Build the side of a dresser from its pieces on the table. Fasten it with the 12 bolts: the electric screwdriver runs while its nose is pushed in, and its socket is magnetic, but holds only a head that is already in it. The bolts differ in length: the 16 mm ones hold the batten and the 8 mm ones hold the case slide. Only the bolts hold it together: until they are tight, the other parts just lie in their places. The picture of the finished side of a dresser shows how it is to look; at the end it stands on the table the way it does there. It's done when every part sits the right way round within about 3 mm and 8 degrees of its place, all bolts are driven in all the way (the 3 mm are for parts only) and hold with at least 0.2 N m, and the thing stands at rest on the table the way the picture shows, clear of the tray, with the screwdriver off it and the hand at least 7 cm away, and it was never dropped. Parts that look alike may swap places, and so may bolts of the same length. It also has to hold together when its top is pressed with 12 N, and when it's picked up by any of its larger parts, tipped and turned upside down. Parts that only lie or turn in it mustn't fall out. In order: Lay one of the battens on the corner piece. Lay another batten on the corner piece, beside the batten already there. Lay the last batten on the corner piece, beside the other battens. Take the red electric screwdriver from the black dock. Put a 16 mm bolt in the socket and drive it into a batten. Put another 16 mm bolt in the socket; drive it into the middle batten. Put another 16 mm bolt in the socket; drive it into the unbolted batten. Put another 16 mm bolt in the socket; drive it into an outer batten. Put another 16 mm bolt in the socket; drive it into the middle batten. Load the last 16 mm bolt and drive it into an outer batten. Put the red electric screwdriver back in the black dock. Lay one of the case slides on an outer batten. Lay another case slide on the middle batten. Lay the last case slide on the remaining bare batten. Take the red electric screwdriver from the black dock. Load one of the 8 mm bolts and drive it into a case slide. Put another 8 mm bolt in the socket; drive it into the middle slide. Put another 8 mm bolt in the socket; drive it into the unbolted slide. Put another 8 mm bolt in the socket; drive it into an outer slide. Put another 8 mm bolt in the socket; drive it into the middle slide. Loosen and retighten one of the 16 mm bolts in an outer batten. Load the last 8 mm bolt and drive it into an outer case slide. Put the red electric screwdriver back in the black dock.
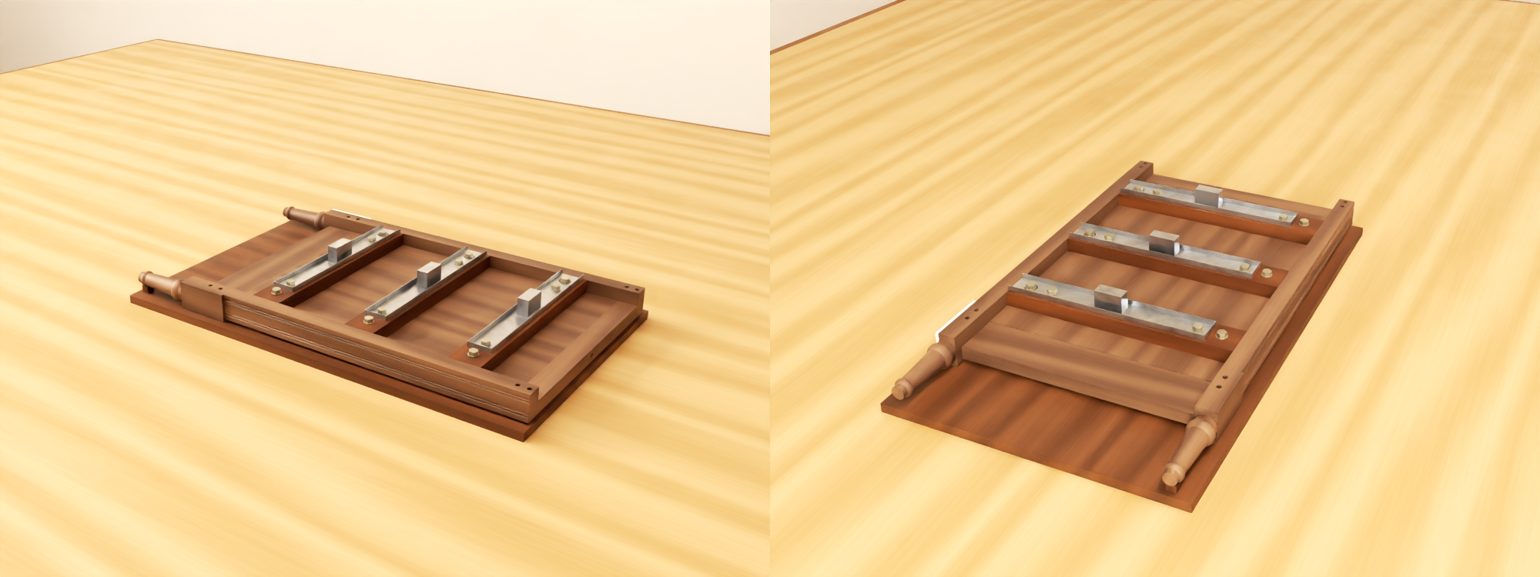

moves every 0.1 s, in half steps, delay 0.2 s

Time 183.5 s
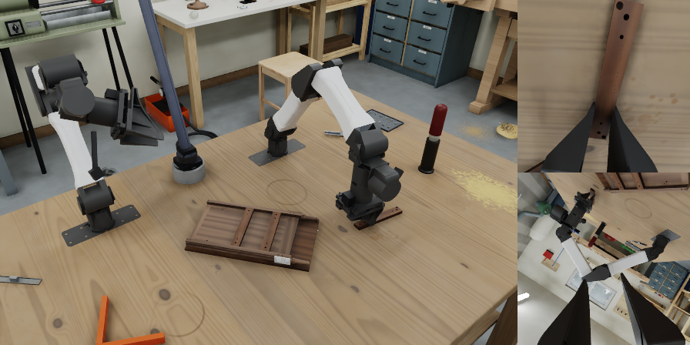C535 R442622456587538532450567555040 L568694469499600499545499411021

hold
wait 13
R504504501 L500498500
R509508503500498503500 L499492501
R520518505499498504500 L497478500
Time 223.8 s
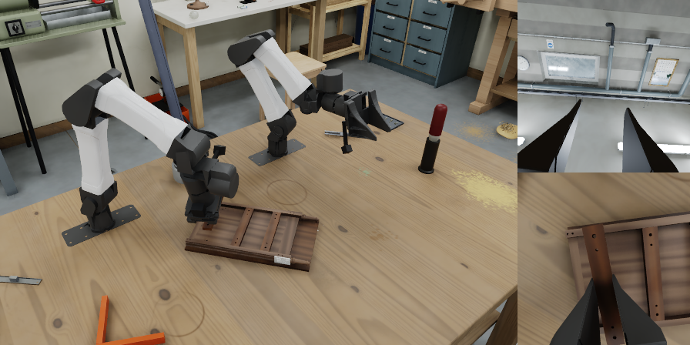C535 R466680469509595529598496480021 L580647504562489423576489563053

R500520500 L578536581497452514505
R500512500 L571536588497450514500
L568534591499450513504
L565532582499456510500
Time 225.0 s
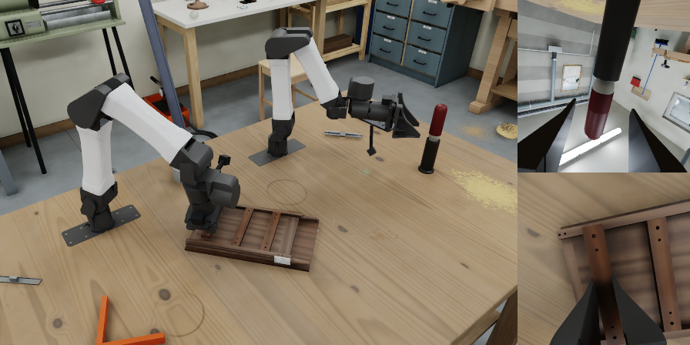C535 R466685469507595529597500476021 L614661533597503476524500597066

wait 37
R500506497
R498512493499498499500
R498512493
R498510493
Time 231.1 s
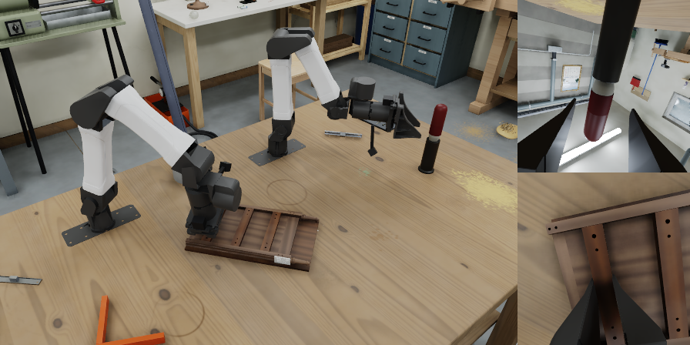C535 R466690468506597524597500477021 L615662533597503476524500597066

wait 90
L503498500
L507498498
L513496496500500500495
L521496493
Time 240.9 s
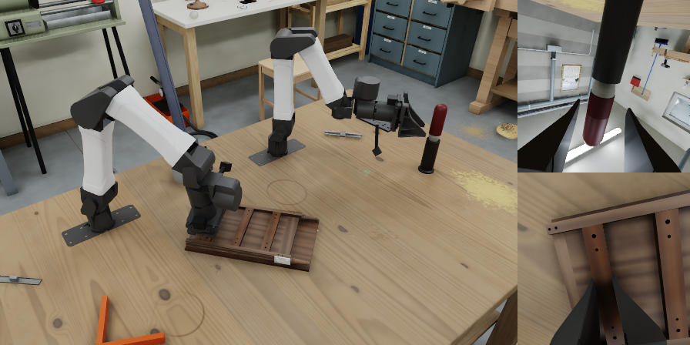C535 R466690468505597523597501477021 L619661532597503476524500597056

L531504491
L525504494
L517502494
L508502497
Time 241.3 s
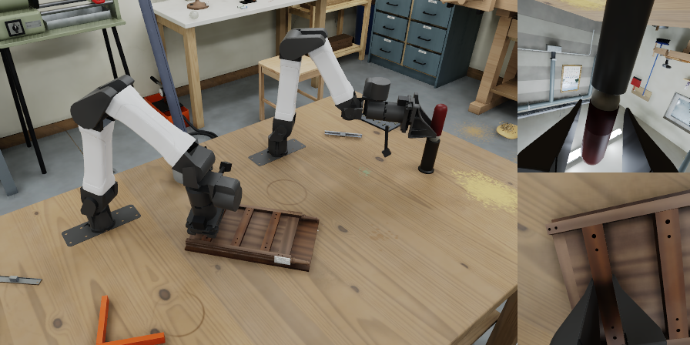C535 R466690468505597523597501477021 L625661530597503476524500597052

hold
hold
L500500500501500499460
L500500500501500499460
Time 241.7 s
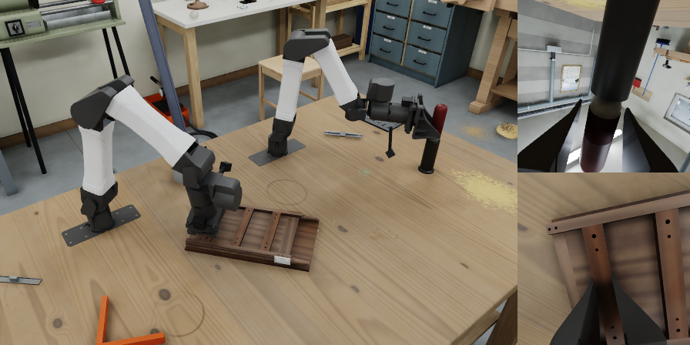C535 R466690468505597523597501477021 L627661529597503476524500597052

L500500500500500500460
L500500500500500500490
L500502500500500500490
L500500500500500500490
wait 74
R500502497499500499515
R500502497499500499511
L500498497
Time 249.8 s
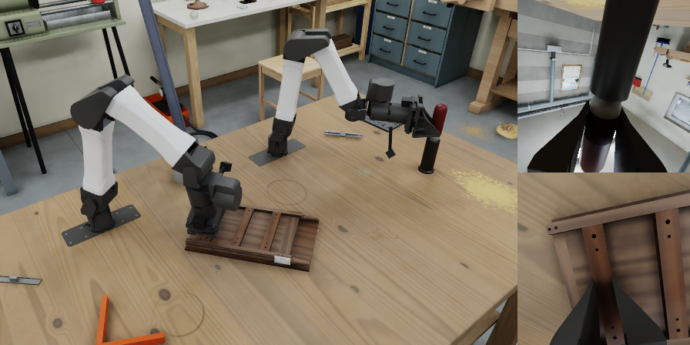C535 R466690468505597523597501477021 L627661530597502476524500597035

R504500496 L500492497500500497500
R501496496 L500486500
R501480493 L501478499498500493500
R500462489499496499500 L503470500497500492500
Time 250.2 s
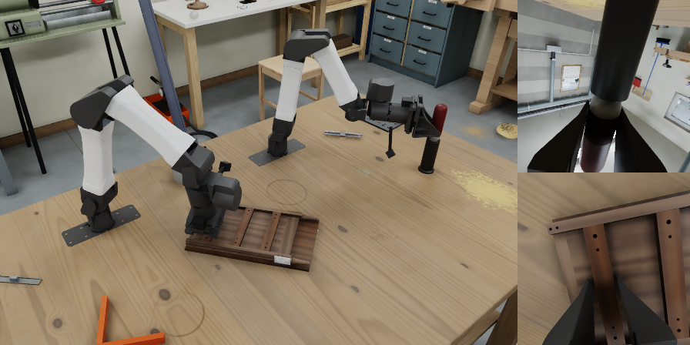C535 R466690468505597524597500477032 L627661530597502476524500597035

R500444489500484492505 L504462499497500489500
R496430493501470482500 L504454496497500486500
R492422500501448467500 L506446497496500485500
R486422506501430456504 L507442498496500485500
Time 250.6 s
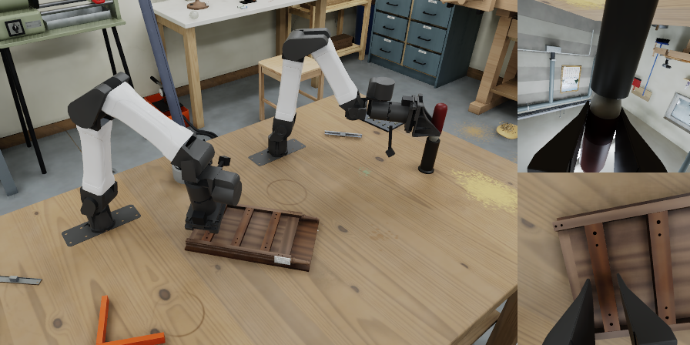C535 R466684466506597523598498481037 L627660530597503476524500597035

R485426507495416448500 L508426497
R482428507491410441503 L508408497496500485500
R483434503486408437500 L507390498
R483440500482408435504 L503380497
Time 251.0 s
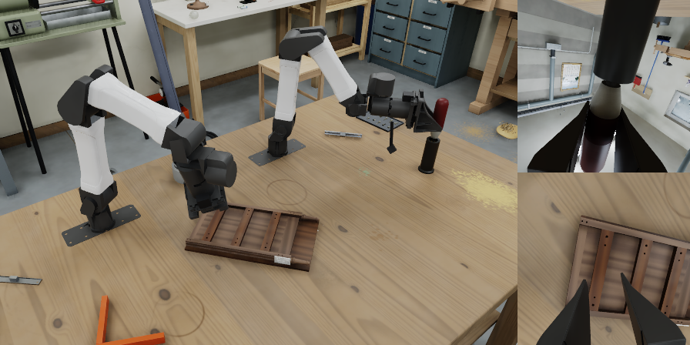C535 R464670467518594528594475523041 L628655529597502476524500597035

R487444496479410432500 L500372497
R493446493475412431503 L499368496496502485500
R497444492469414428500 L488378483496508485500
R498444493465414427504 L474394466497514486500
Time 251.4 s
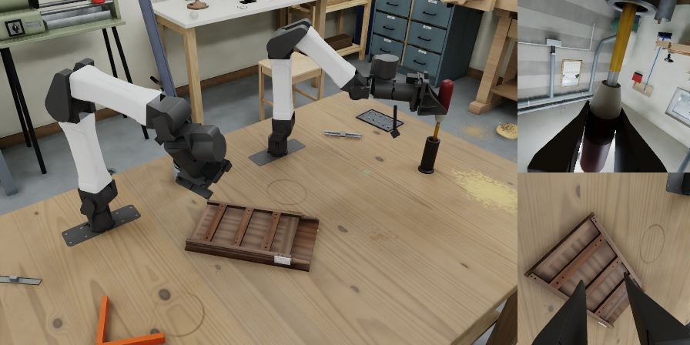C535 R461658467535587536547451573048 L628641529597501476524500597035

R504440496461416426500 L455414443498524487500
R510434498458418426503 L438432423501532487500
R516436501459428430500 L427450415501538487500
R520442508462438438500 L424460418500540486500
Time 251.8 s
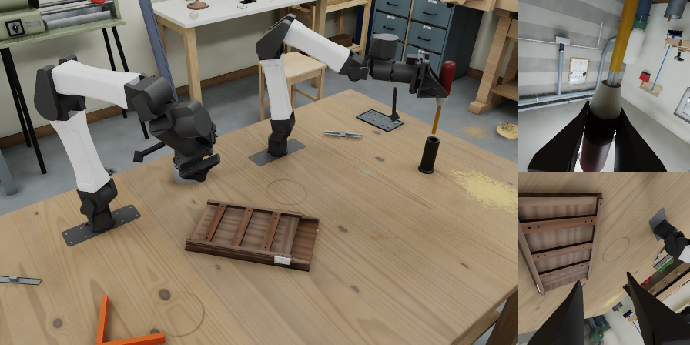C535 R461647466550576543477464590055 L623627524595501468532499595035

R526454517470454454500 L418468418498540487500
R530466524478470468500 L410470418498540487500
R527480524490484482500 L404470424498542487500
R522490521 L400470431498544487500
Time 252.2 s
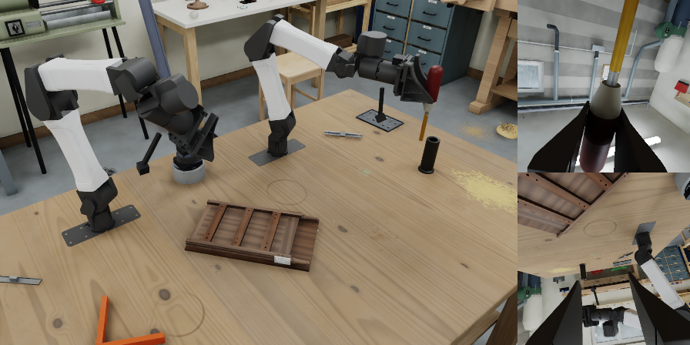C535 R465636467558566548434504575058 L608625508584503445555497584035

R513496513 L400472439497542486500
L399476446497542486500
R503500500 L399478452497542486500
L399478458496540487500
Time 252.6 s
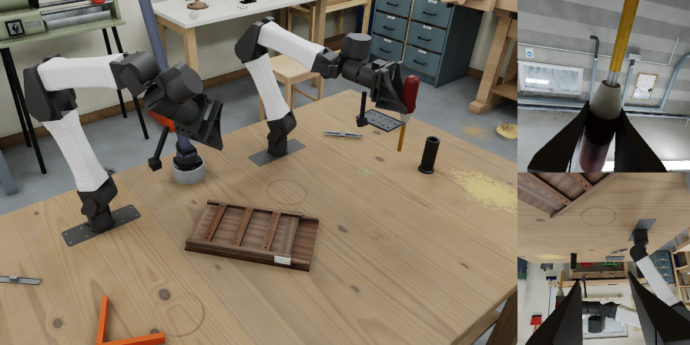C535 R469634471559563550429512569058 L588626495565504424576495565035

L398478459496540487500
L395480459496540487500
L395482456494542489500
L395486454491544489500
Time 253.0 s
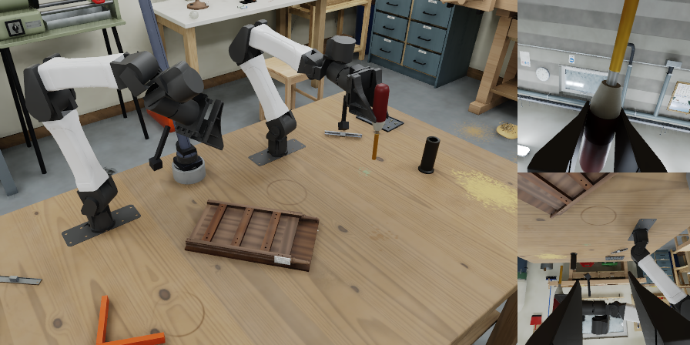C535 R469634471559563550429512569058 L569627487543505410590492543035

L397488451491542489500
L397490448491542489500
L400488451491540489500
L402488455489540489500
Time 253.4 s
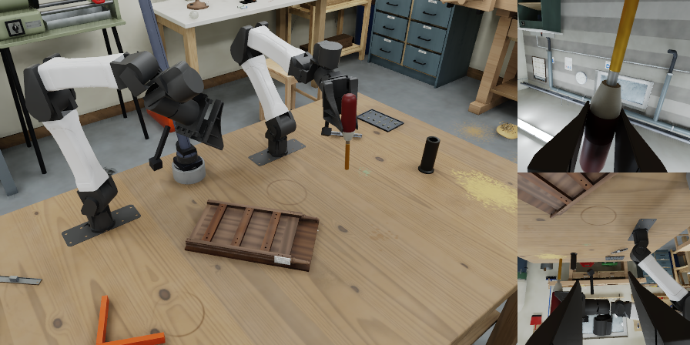C535 R469634471559563550429512569058 L548630479517507402598491516035

L399488458487540490500
L392488459489540492500
L385486469487542493500
L382488481487542493500
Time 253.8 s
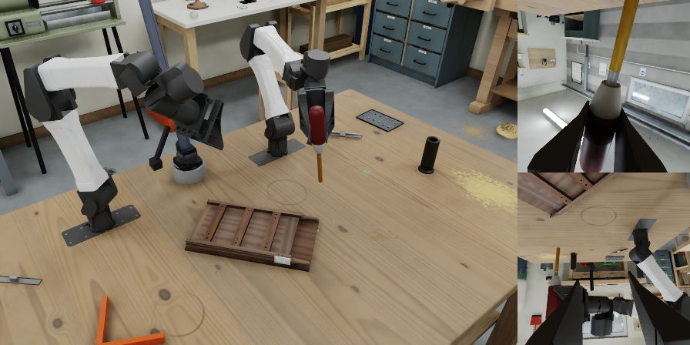C535 R469634471559563550429512569058 L528634472490507401599489489035

L384488490486542492500
L385488497486542495500
L387486505486542495500
L388484512484540496500
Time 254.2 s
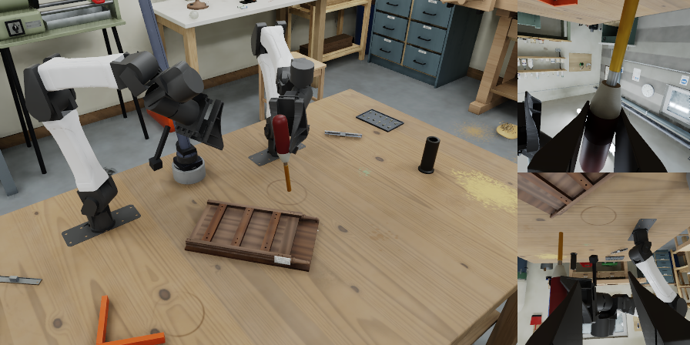C535 R469634471559563550429512569058 L506637468464508407592488463035

L396482516484538496500
L404482521486534497500
L427480518486526497500
L448480511486518500500
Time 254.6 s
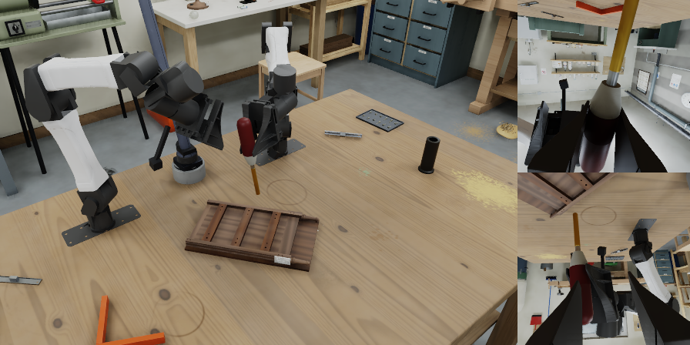C535 R469634471559563550429512569058 L485640471441509420579486441035

L470478502486510500500
L486476497486506500500
hold
hold
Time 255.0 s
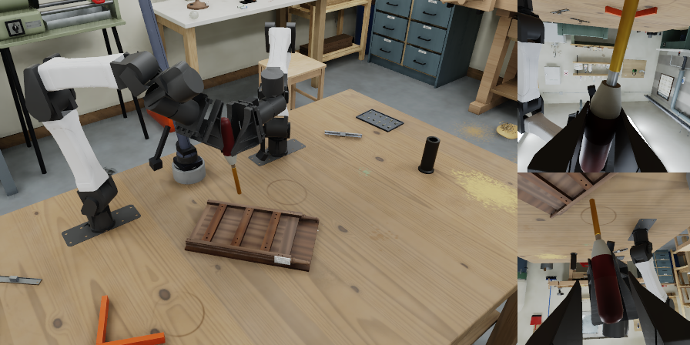C535 R469634471559563550429512569058 L475642475431510428571486431035

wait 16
R503500500
R507498504
R514496511497500500497
R522494521496500501500
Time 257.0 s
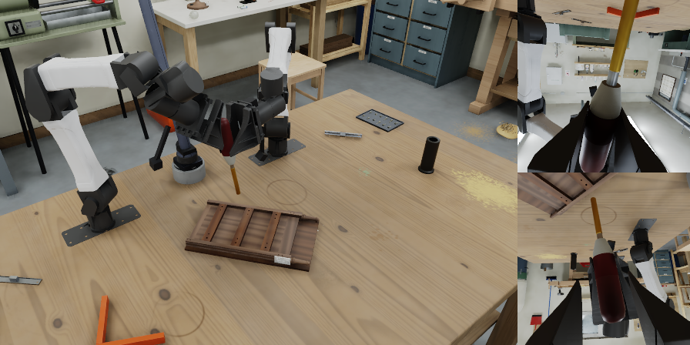C535 R469634471559563550429512569058 L474642475431510428570486430035

R529494528496500501497
R530492532
R529492531497500500500
R520492525
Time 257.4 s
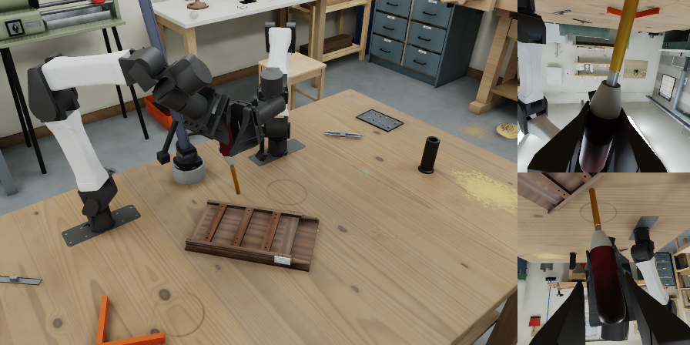C535 R473632475559565548429513569052 L474642475431510428570486430035

R513494518
R507498510499500499500
hold
hold
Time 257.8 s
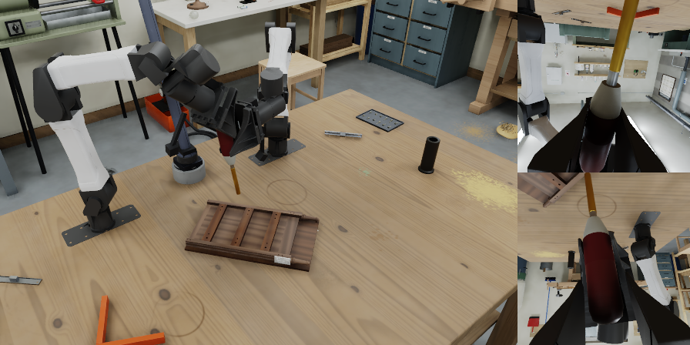C535 R477631480559565547429514569052 L475642475431510428570486430035

R504496501501500499460
R504496501501500499460
R503496503501498499460
R503498503500498497490
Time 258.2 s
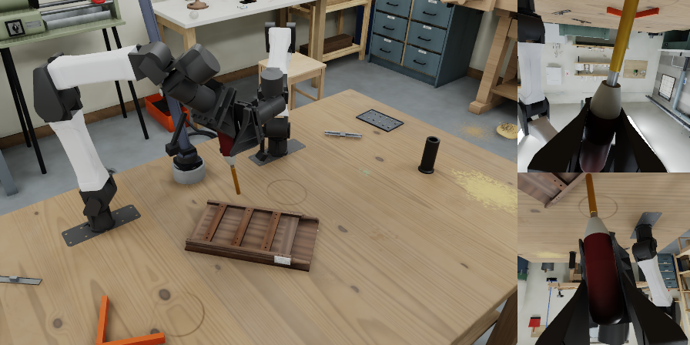C535 R477631480559566547429514569035 L475642475431510428570486430035

R504498504500498497490
R503498503501498499490
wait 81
R504496504 L497474494
L497478494489500500500
R506494503501498496500 L499484496492500500500
L500492497494500500514
R509492503500498494500 L503498500496500499510
R510490504501498493500 L507504504499500499514
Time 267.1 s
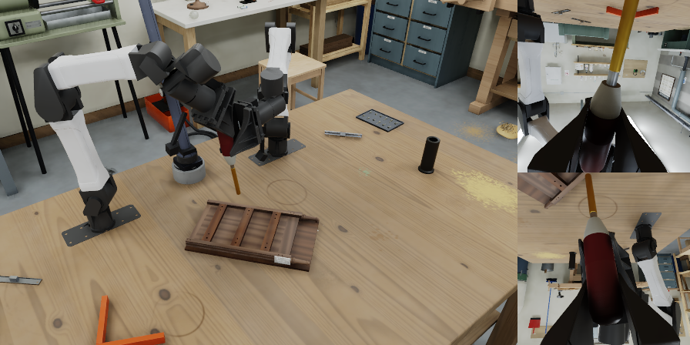C535 R477631479559566547429514569035 L475642475431509428571486431035

L516504512501500499500
R511488503501498490500 L529504525504500499500
R514484503 L543502542
R516484501501502490500 L556500551503498500500
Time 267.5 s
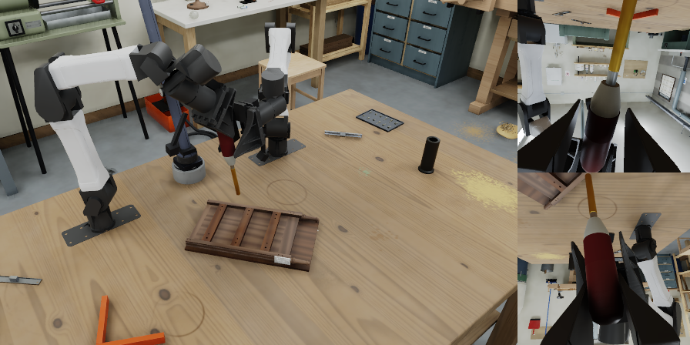C535 R477632480559566547429514569035 L476643476431510428570486430056

R520484494504512490500 L567500546506492500500
R525486488508526491500 L575500531511484500500
R531488480514540491500 L589500517517474503500
R534490471520552491500 L602498507521466504500
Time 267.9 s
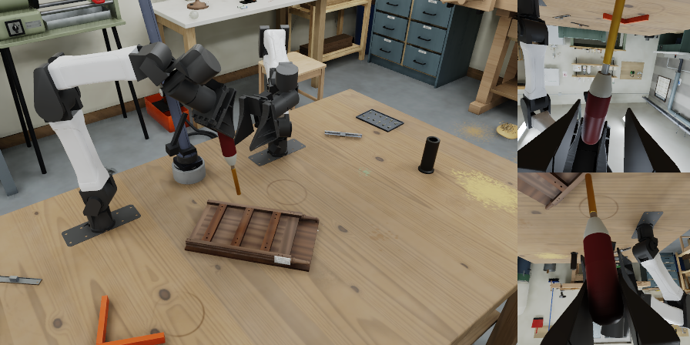C535 R477632479560565545432513572035 L486642484433512426572487432056

R533488468524560490500 L615498505526458505500
R535486467530566487500 L619496510527456507500
R535480467534566483500 L616496521527454509500
R535476467538566478500 L612496531527454512500
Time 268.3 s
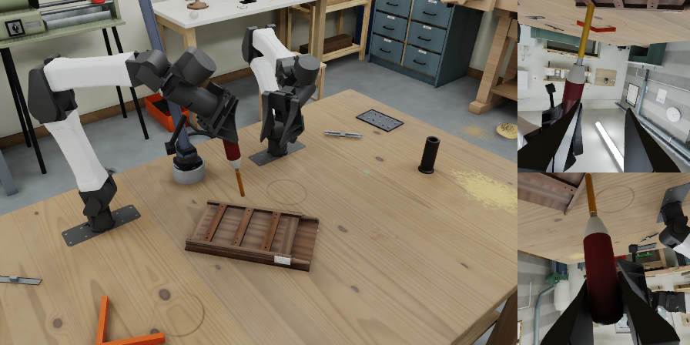C535 R481632475573561531459504591035 L505642486450521416586497449056

R535468470539560474500 L607494539527454515500
R535462470542558468500 L603490547526454517500
R535454470546558464500 L597490555524454518500
R531450468547556460500 L594492561523454522500
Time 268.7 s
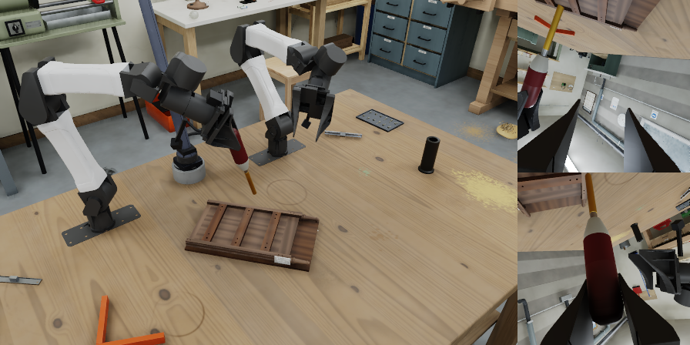C535 R485632469586550509500482598035 L527641491475533409597511478056

R526444470546550458500 L596498559524450524500
R524444473542542460500 L598504556526446525500
R519446480531530466500 L603512552527446526500
R515450487519520471500 L604520551526446528500
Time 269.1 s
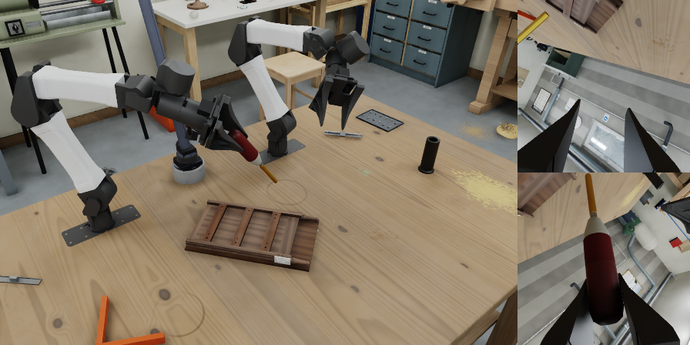C535 R488629463593535488529452583035 L546639501499545411596526511056

R513456493510510476500 L601528556524444527500
L599534565523444525500
R511462500503502483500 L596534571523444525500
R510462498 L593534574523444525500
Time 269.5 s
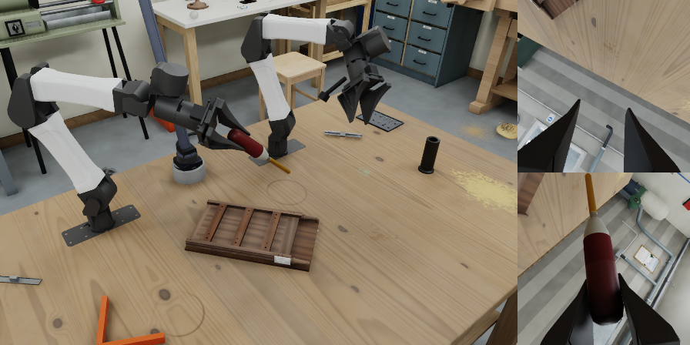C535 R489626460594528478535438570035 L565643511519561423579537549056

L587536579523442525500
L581538586523442525500
L572540592520444525500
L566540595520446525495
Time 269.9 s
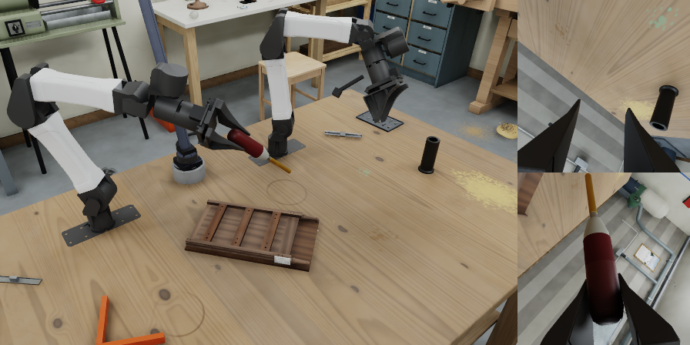C535 R489626460594527478535437570035 L583649525532575443549538578056

L561538598519448524500
L557538600516450524492
L551538600513452524500
L548542600512454525492
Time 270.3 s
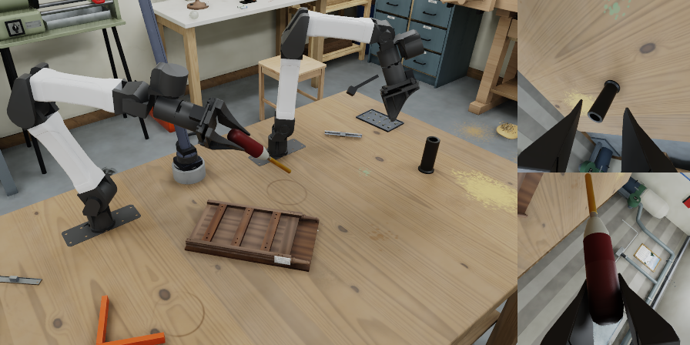C535 R489626460594527478535437570035 L596657543535587465512532594051

L541544598512458525500
L534548600510458527491
L527550604510456527500
L520554609510456527492
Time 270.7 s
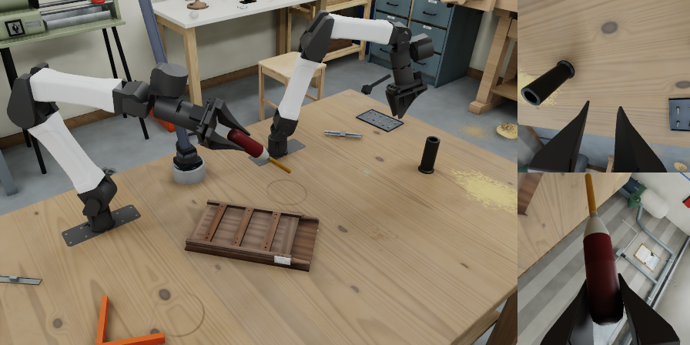C535 R489626460594527478535437570035 L606665561528594482479524595035

L510556610509458525500
L500558609509460525492
L492556598509462522500
L489548584506468520500
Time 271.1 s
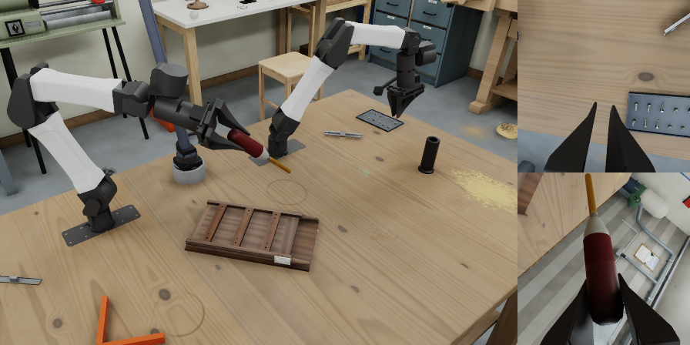C535 R489626460594527478535437570035 L610675581514599493451513586018

L490538562504476515500
L491526541503486511500
L495514520501492504500
L497506509
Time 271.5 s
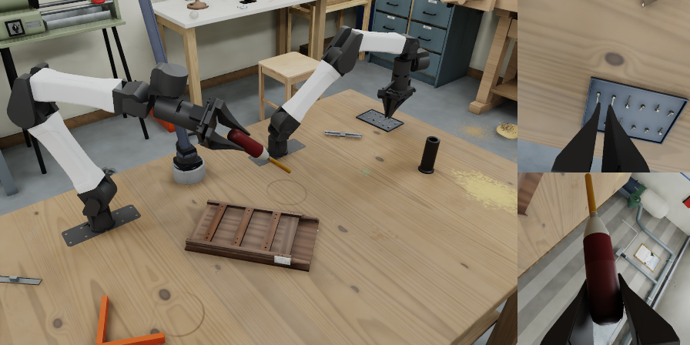C535 R489626460594527478535437570035 L609685597502600499433502574010

hold
hold
R511462500
hold
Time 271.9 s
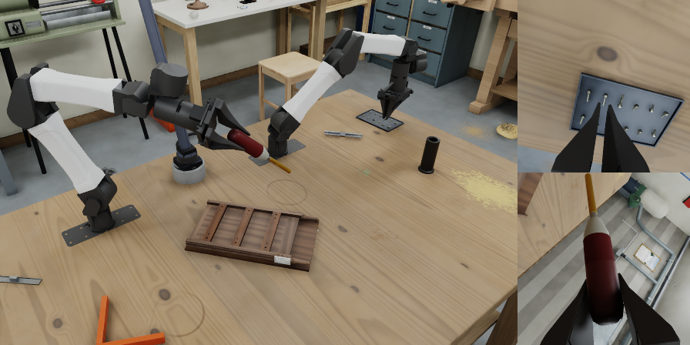C535 R489626460594527478535437570035 L608687600499600500431500572010

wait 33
L504502501
L509508506501500499500
L513514510501500496500
L511520508
L506522508
L501516504501500499500
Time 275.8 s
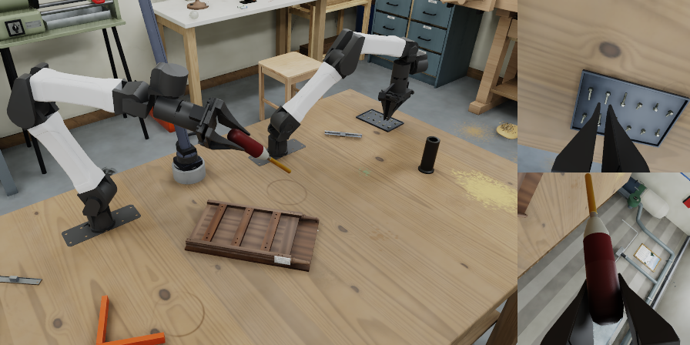C535 R489626460594527478535437570035 L610689600501600500431500572010

hold
hold
hold
hold
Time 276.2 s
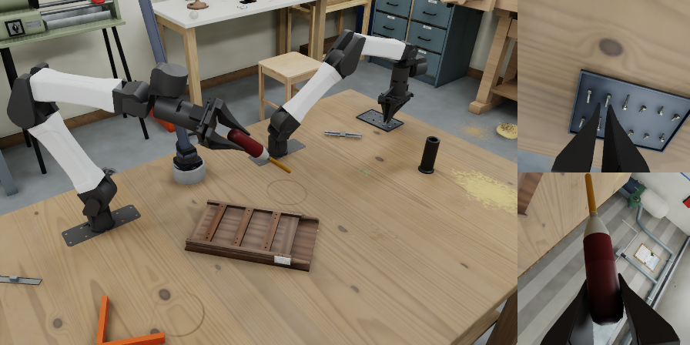C535 R489626460594527478535437570035 L610692601501600500431501572010

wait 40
L499502504
L496506504
L497508503
L499508501
L501506501
L501506501
